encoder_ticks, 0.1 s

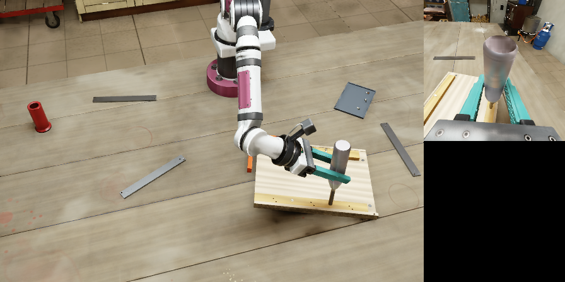R joints 13 60 69 45 87 30, 555 91 917, 24 87 -44, 97 -26 1, 36. Camera 1045 -352 1668, -65 18 -74, 26 97 0
2202,2729,2828,2557,3033,2385,36

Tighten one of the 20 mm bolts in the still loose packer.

2228,2753,2823,2570,3094,2323,0
